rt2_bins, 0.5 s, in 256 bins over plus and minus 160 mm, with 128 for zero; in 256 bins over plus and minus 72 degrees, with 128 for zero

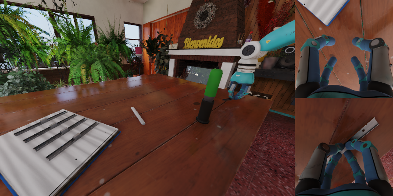R 342 -658 41, 0 0 -100, -98 20 0, 4, tips 0 -8 122, 13 0 121, 0 8 122, -15 0 121. L 500 300 118, 0 0 -100, -80 -60 0, 48, tips 0 30 123, 31 0 123, 0 -31 123, -31 0 123. Base. Head -29 25. Camera 158 -45 248, 79 -44 -42, -49 -87 0

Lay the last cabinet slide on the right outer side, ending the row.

0 128 129 217 128 128 128 255 128 128 128 128 128 128 128 128 128 128 128 128 128 128 128 128 128 128 159 128 128 128 128 128 128 128 128 128 128 128 128 128 128 128 128 128
